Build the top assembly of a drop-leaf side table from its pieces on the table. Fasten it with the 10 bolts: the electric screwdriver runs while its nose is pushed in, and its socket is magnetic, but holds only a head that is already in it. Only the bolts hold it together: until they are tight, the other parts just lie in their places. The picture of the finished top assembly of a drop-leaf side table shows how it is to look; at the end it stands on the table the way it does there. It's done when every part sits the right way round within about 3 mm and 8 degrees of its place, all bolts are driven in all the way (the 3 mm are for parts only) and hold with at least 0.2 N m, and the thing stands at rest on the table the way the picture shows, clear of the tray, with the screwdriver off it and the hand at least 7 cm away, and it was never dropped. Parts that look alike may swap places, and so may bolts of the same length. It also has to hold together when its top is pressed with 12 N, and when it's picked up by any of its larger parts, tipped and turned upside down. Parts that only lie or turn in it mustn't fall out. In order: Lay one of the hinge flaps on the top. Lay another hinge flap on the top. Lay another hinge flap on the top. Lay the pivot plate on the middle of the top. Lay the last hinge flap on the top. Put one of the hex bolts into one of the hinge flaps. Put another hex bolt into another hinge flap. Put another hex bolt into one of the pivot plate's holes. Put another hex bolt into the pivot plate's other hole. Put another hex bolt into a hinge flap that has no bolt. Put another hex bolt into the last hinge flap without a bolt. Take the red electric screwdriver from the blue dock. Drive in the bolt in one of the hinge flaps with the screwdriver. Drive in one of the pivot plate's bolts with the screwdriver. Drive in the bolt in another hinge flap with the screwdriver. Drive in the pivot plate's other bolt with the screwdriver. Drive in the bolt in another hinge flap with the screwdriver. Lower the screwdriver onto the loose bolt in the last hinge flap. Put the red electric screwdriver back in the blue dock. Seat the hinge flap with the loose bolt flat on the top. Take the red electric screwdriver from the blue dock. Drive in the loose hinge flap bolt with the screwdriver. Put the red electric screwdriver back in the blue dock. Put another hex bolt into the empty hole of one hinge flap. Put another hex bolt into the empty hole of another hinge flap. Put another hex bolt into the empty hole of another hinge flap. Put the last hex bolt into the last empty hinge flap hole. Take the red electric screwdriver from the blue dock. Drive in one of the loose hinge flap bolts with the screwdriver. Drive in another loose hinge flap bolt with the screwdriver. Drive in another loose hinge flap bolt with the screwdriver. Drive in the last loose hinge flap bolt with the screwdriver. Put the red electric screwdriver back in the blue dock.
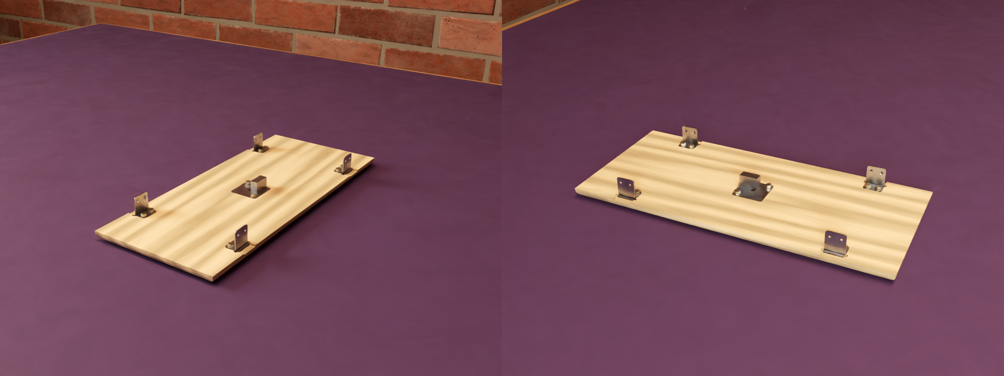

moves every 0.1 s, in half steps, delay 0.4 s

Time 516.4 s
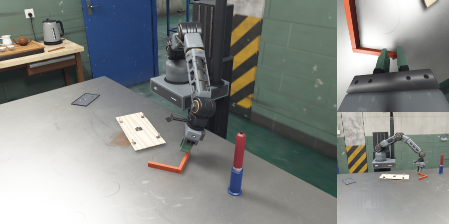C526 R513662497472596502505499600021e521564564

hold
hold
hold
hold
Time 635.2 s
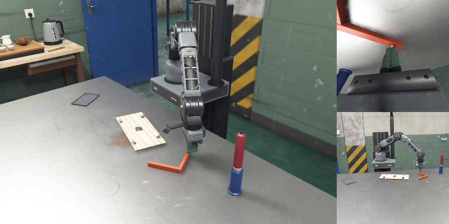C526 R521664496500600501478499598000e516563564

R493484508498440508500
R491492507495434509510
R491498507493432508500
R491500507494432506500
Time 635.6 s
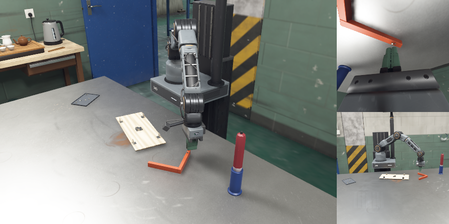C526 R520660496499600500466499594000e516559566

R494498506492430505500
R494498506491432504500
R494498506491438504500
R494500506494446503500
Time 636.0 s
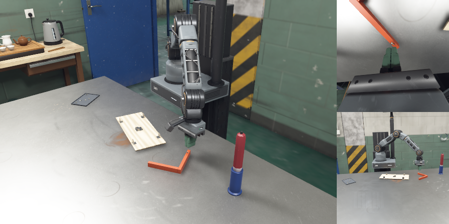C526 R519658498494600495425499567003e516556568

R495500504495462501500
R496498502497478501500
hold
R500500500500498500500
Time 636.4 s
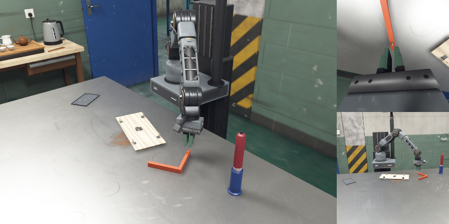C526 R518658499496599486403499524010e515552570

hold
hold
hold
hold
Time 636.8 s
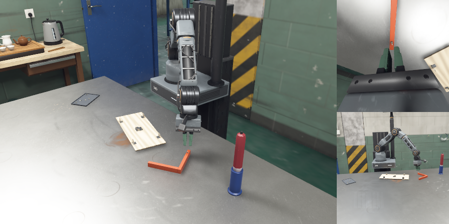C526 R517658500498599484400499510010e515551571

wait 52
R500502493
R497506482
R495516469
R495524458
R498528468
R499524486
R499514497
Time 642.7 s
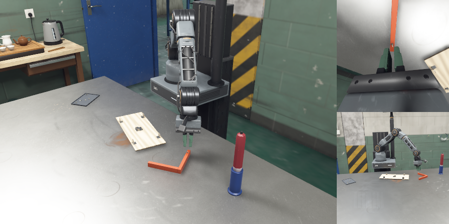C526 R517659498498599484400499509010e514553570

R500510500
hold
hold
hold
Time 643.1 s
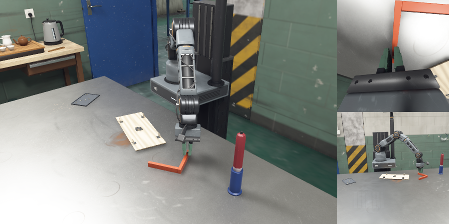C526 R516664492498599484400499509010e514561565

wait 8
R500498500500500500497
hold
hold
R500500500500500500509
R500500500500500500497
